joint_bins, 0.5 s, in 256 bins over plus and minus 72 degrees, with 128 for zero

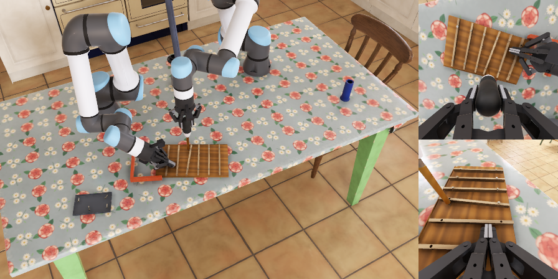R joints -22 20 146 168 40 93, 506 -259 793, 32 70 -64, 91 -41 1, 0. L joints 45 28 78 108 92 35, 458 -152 949, 5 -1 -100, -17 -99 0, 35. Camera 1603 -565 2151, -62 28 -73, 42 91 -1

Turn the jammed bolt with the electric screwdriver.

128 128 128 127 128 128 0 129 130 124 122 130 205 76
